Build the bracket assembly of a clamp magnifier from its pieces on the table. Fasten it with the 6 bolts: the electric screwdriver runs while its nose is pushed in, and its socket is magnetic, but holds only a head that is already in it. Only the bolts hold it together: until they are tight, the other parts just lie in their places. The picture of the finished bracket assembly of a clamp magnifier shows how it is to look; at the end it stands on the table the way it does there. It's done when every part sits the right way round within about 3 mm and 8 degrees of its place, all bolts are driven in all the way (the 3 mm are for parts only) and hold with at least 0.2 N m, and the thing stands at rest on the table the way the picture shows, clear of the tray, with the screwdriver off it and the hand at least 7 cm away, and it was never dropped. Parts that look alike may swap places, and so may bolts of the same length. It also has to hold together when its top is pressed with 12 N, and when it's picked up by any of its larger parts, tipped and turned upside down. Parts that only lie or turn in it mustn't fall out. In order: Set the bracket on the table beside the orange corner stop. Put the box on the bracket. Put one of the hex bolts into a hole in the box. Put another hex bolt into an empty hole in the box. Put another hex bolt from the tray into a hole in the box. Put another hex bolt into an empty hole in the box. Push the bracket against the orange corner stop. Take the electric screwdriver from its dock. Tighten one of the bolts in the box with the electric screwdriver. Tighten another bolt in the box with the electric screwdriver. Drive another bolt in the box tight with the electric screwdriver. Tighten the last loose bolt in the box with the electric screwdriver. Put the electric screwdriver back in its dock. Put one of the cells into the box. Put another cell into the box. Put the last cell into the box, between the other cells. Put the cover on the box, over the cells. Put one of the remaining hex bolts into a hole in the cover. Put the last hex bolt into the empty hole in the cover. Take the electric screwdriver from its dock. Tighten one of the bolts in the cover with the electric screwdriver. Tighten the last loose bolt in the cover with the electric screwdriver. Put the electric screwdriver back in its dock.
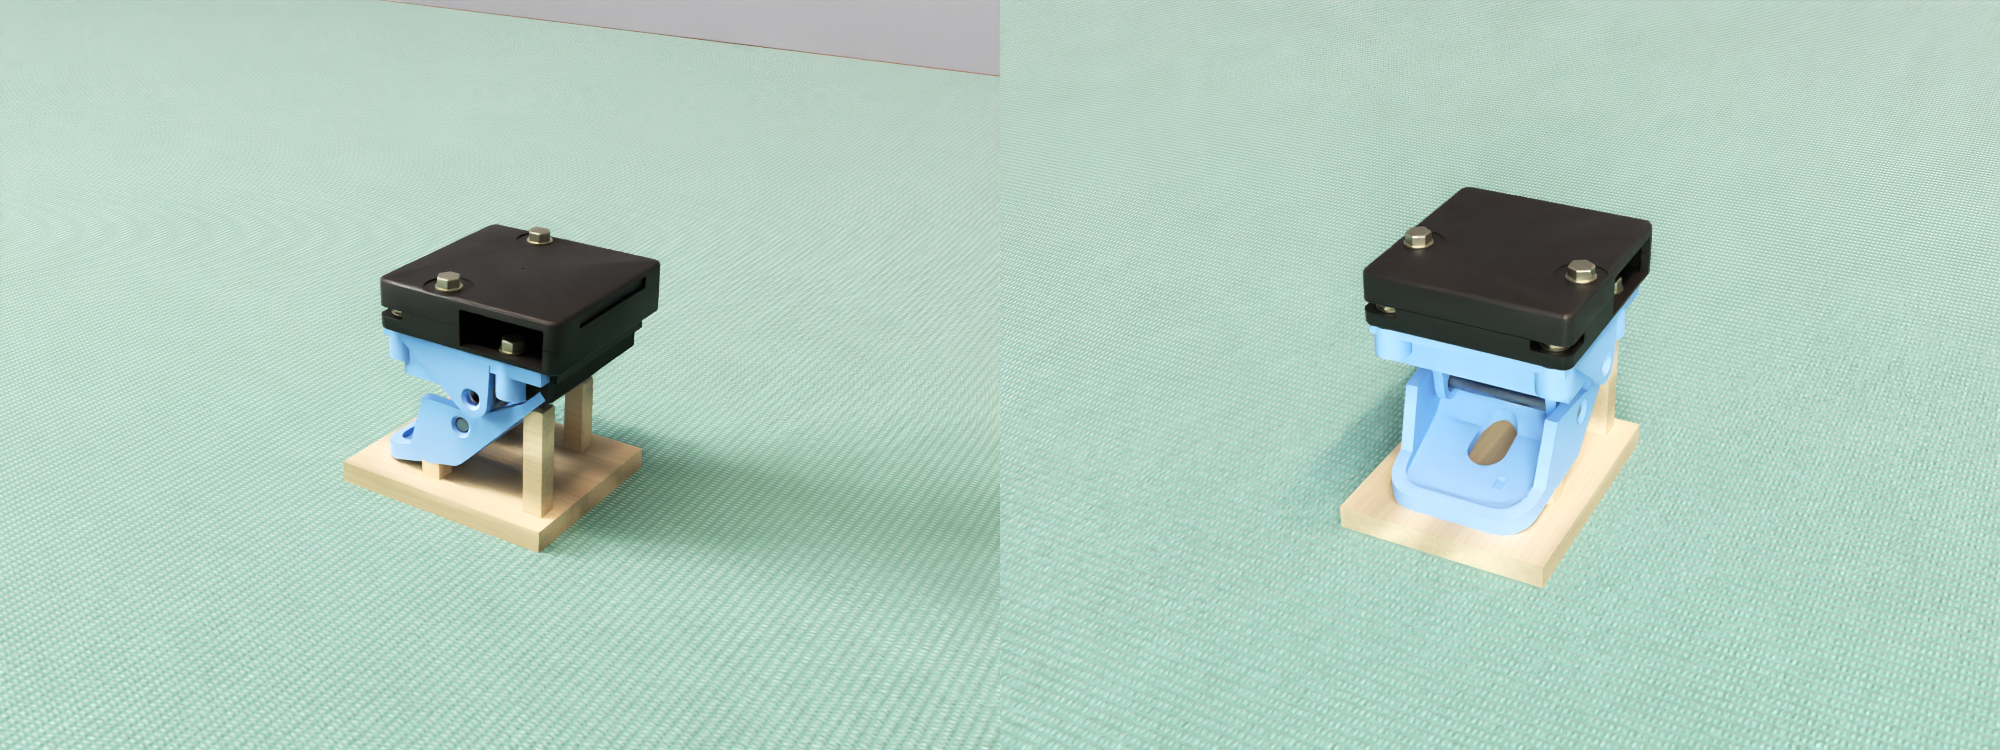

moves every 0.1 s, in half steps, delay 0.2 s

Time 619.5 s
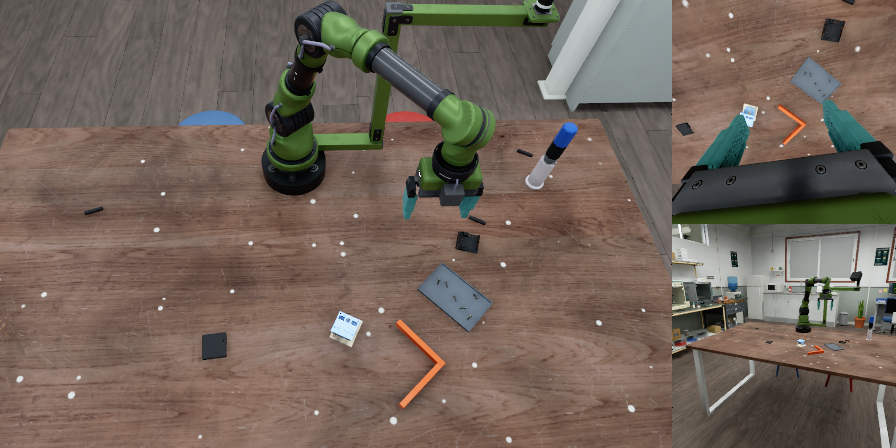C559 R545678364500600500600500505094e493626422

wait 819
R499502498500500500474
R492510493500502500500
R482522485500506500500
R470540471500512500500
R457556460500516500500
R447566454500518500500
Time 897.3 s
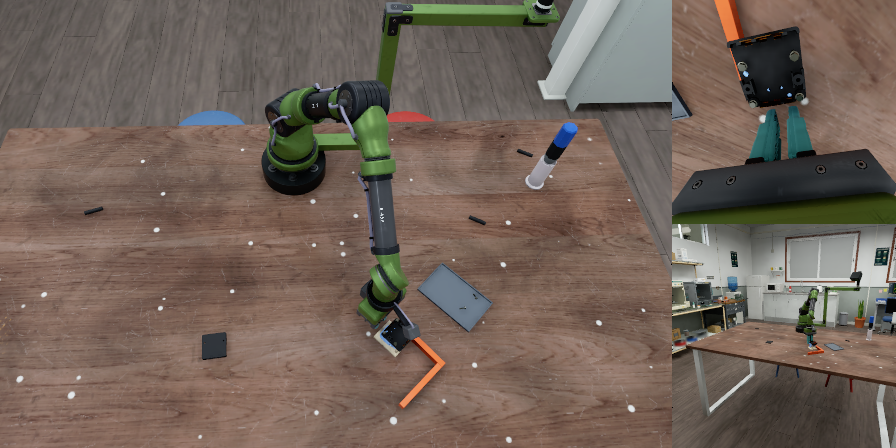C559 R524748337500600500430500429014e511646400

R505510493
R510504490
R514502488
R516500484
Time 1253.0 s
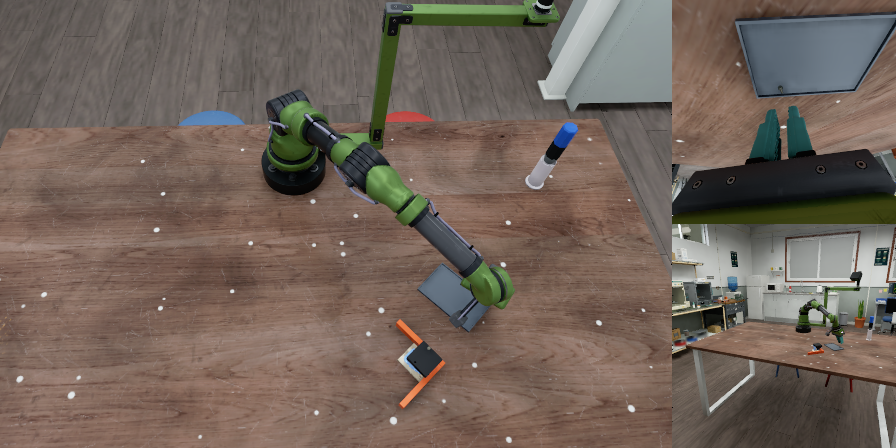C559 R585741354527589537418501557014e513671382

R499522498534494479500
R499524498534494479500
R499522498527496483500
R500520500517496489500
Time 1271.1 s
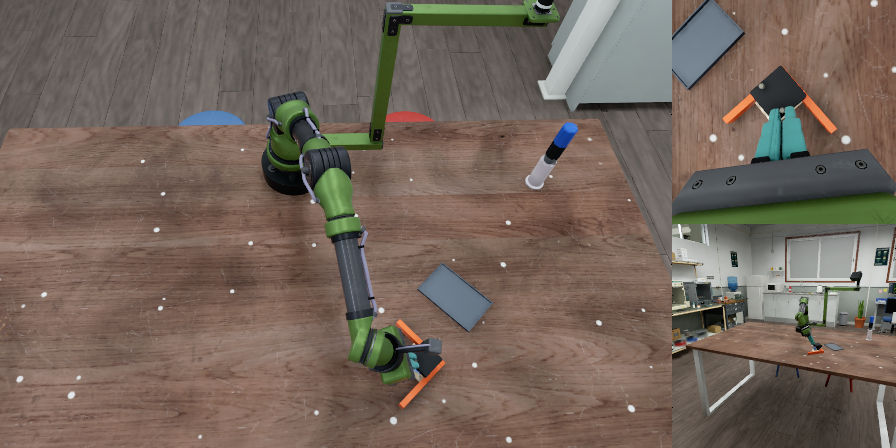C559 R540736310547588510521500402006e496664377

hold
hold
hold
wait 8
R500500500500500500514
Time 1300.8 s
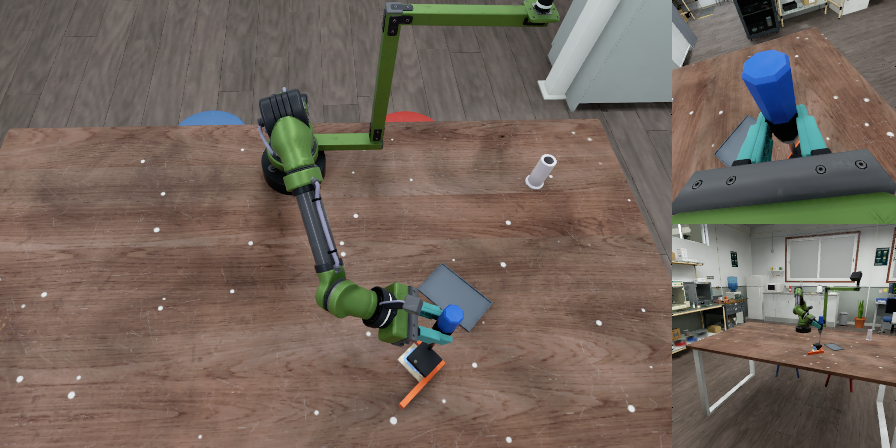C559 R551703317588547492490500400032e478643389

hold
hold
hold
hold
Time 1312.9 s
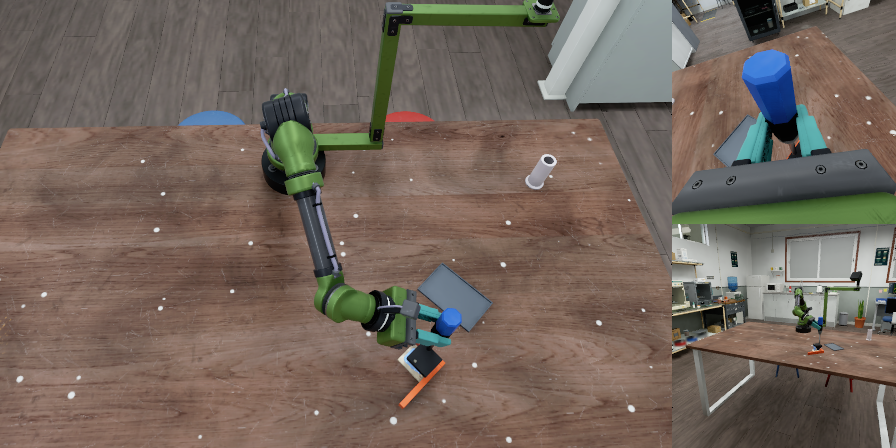C559 R551705316589545493490503401032e479644388

R472524474521502477500
R472524474521502477500
R476524477519500480500
R480522481513500486500
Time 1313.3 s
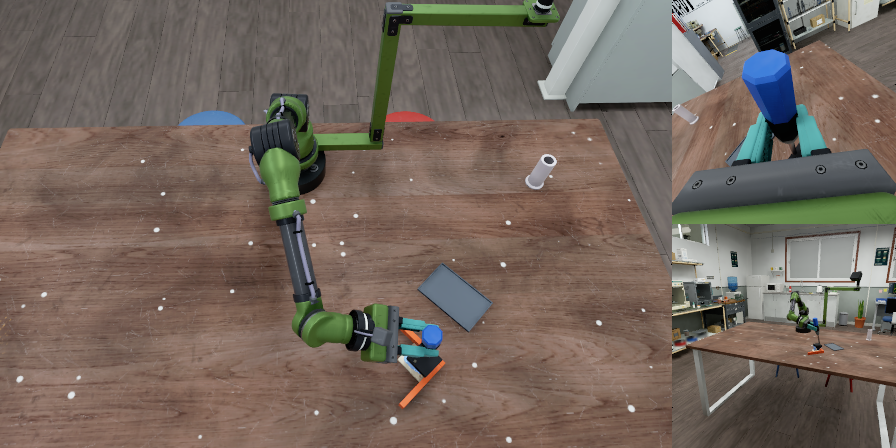C559 R545706312596529499492520402032e474652381

R486516487508502493500
R492508490502502499500
R497502495
R499496498494500506500
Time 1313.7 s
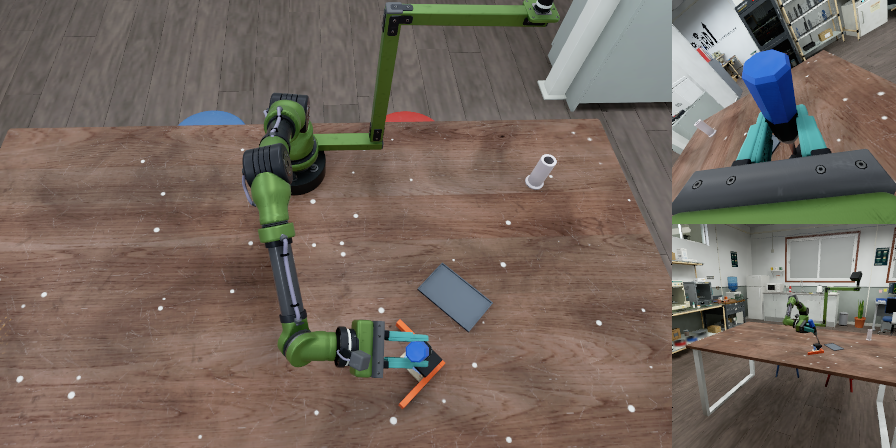C559 R541707308599517501496532405032e470661375

R504490503491502509500
R509480509487502514500
R514472513485500515500
R509474509487500514500
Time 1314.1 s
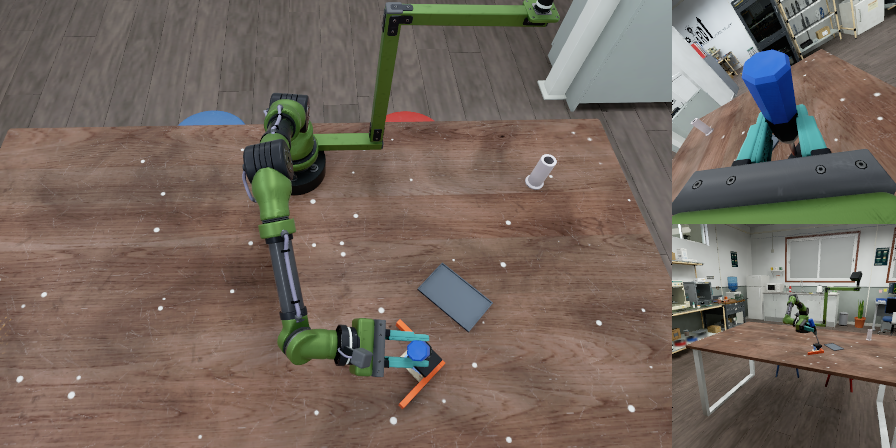C559 R542705308598522500494528404032e470659376

R505478504485500515500
R502472503478500522500
R504470503474500528500
R504476503479500523500
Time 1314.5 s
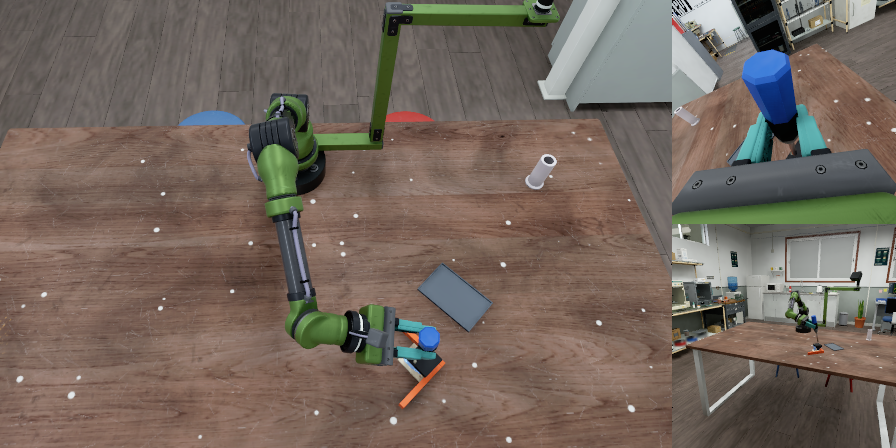C559 R543700310594534497491515402032e473651381

R501486502485500515500
R500494500
hold
hold
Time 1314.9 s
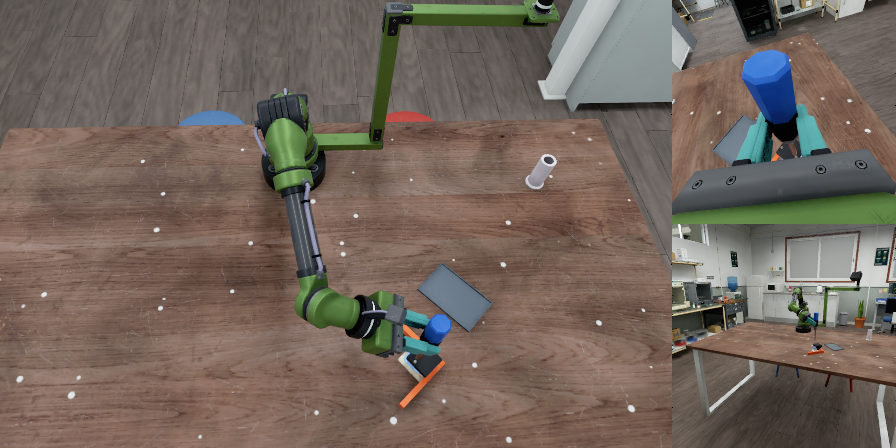C559 R544696310588547491490500401032e477644387

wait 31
R498500501
R498504501
R500512500
R498522501
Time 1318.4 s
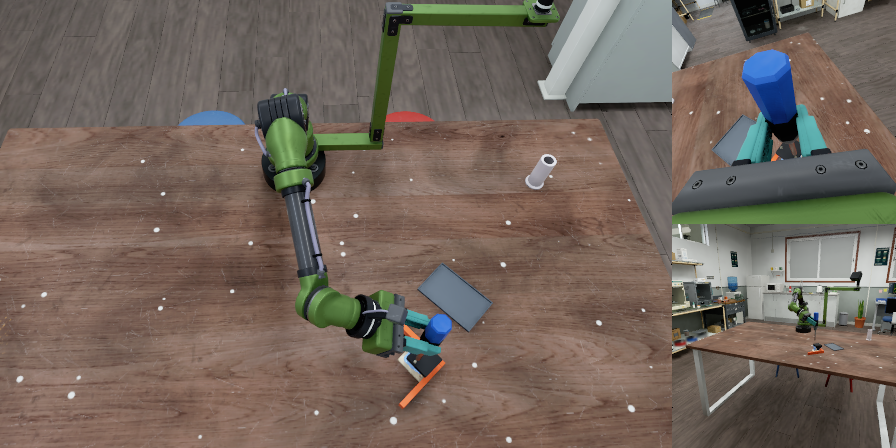C559 R544696310588547491490500401032e477644387

R498524501
R498520501
R498516501
R499512498
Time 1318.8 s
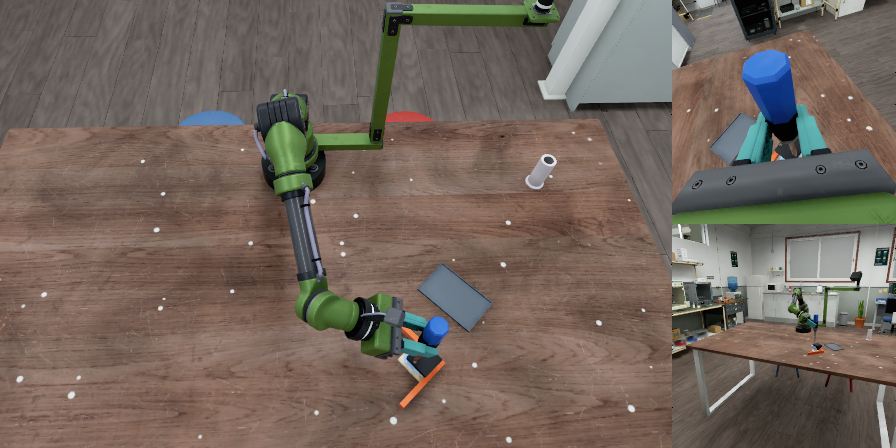C559 R544700311588547491490500401032e476645386

R499508498
R500510500
hold
R498510501
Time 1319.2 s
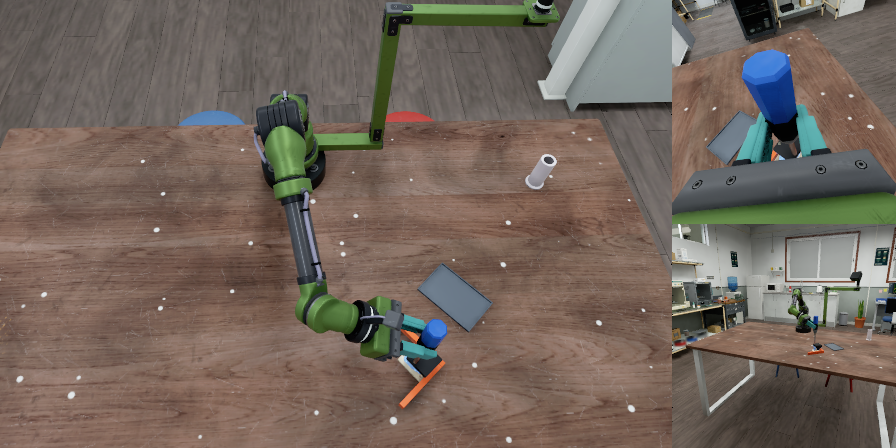C559 R544702310588547491490500401032e476646386

hold
hold
hold
hold
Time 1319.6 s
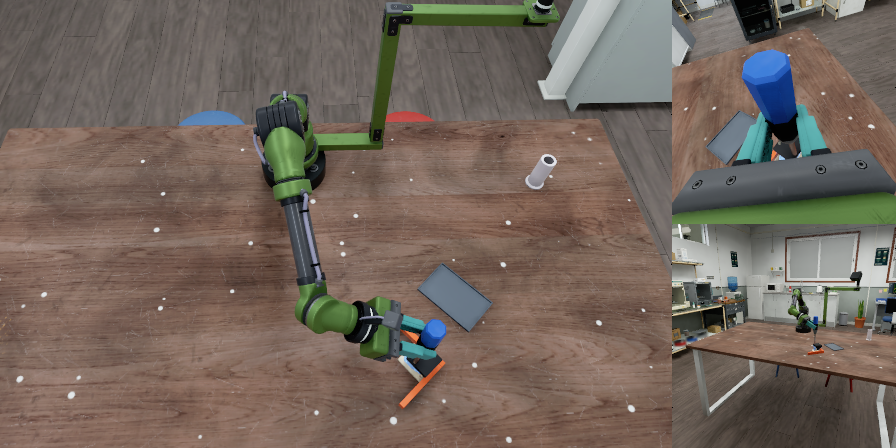C559 R543703311588546491490500401032e476646385

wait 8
R500508500
R500514500
R498518501
R498520501
R499522503
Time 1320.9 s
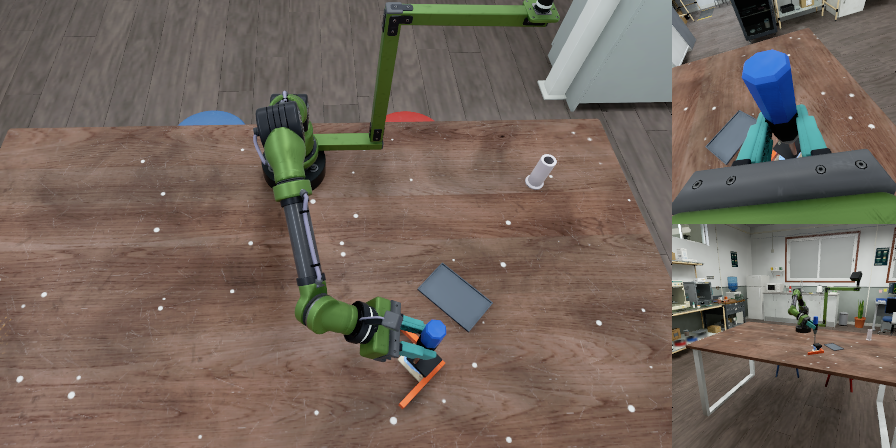C559 R544704311588546491490500401032e476646385

R501526502
R501528502
hold
hold
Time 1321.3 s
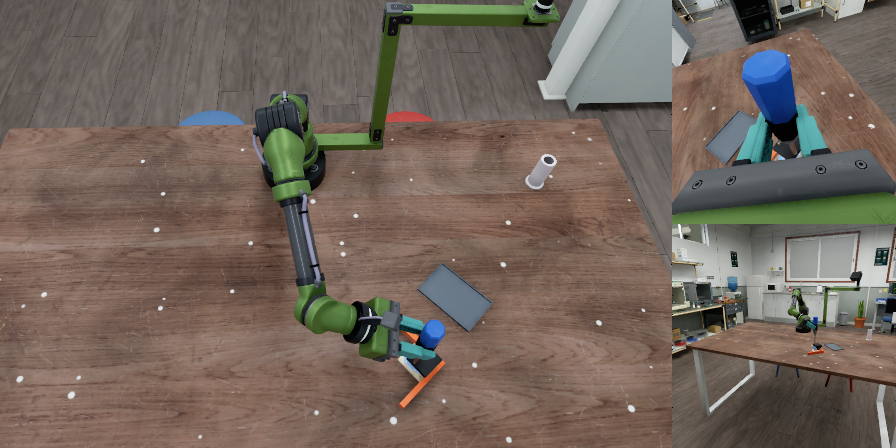C559 R543704311588546491489500401032e476646385

R501530502
hold
hold
hold
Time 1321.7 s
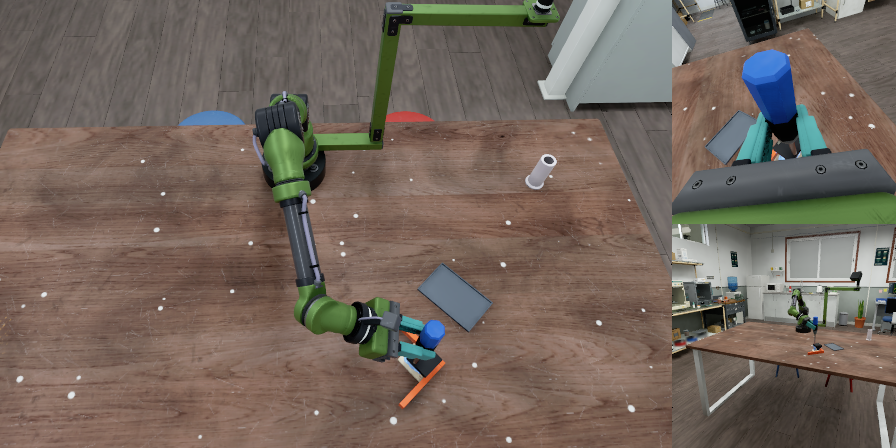C559 R543704311589545491490500401032e476647385

R501530502
hold
hold
hold
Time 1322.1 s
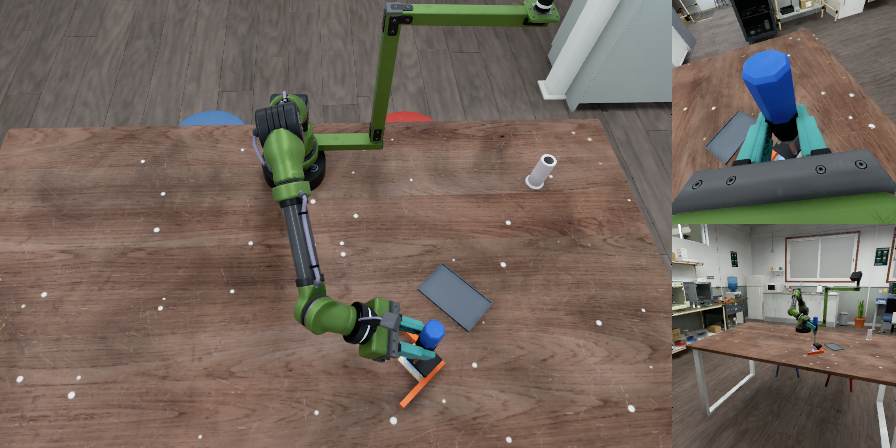C559 R543704311589545491490500401032e476647385

hold
hold
hold
hold
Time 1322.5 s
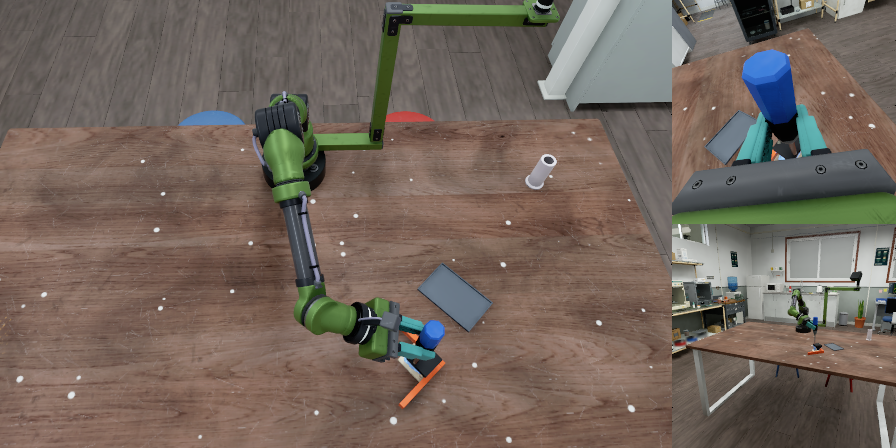C559 R543704311589545491490500401032e476647385

R501530502
hold
hold
hold
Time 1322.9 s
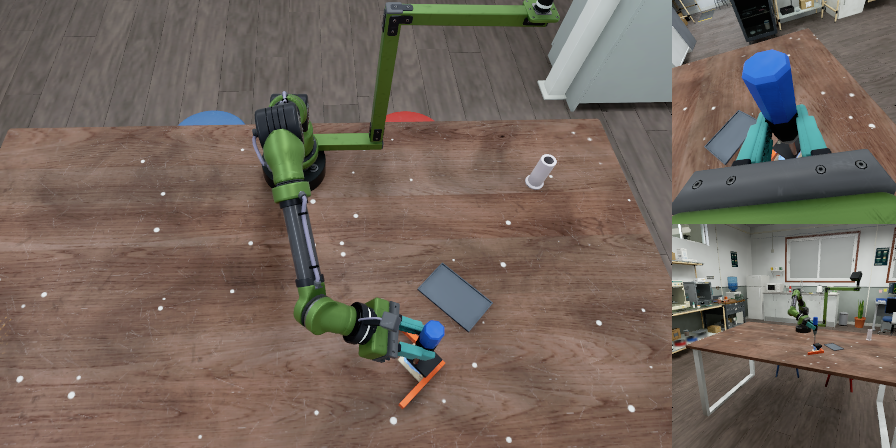C559 R543704311589545491490500401032e476647385

hold
hold
hold
hold
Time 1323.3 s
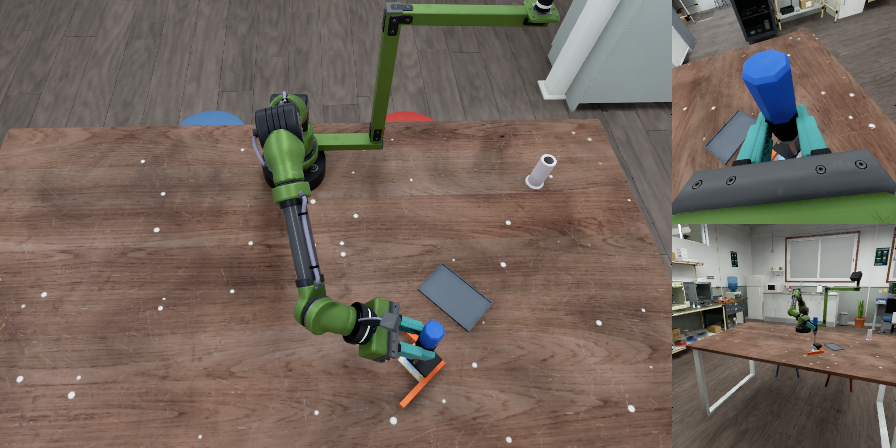C559 R543705311589545491490500401032e476647385

hold
hold
R501530502
hold
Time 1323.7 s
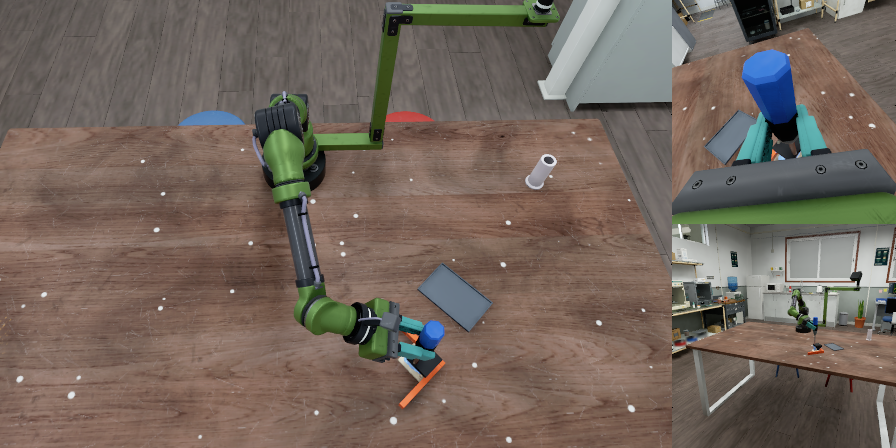C559 R543705311589545491490500401032e476647385

hold
hold
hold
hold
